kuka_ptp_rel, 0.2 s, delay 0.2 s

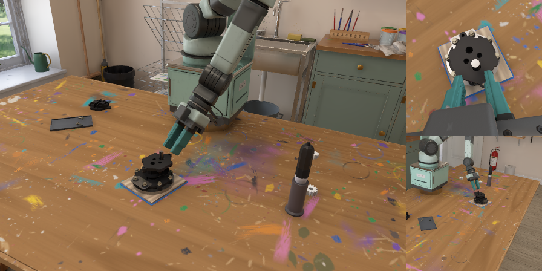R joints -60 54 -31 135 36 -20 36, 392 68 99, 54 -31 -78, -48 -87 2, 30. Camera 1057 463 545, -80 -37 -47, -43 90 3

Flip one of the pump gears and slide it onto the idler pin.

PTP_REL {A1 -3.54, A2 -0.50, A3 -0.22, A4 -2.91, A5 -0.18, A6 7.98, A7 -2.43}
GRIP(58.4)
